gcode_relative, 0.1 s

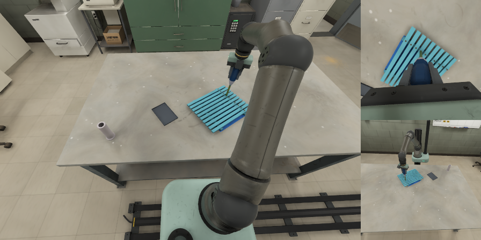R 643 -157 174, 1 0 -100, -30 -96 0, 33. Base. Camera 4 149 670, 57 -1 -82, -2 -100 0

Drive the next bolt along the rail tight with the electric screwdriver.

G91 G1 X0.0 Y0.0 Z0.0 A0.0 B0.0 C0.0 S23.5
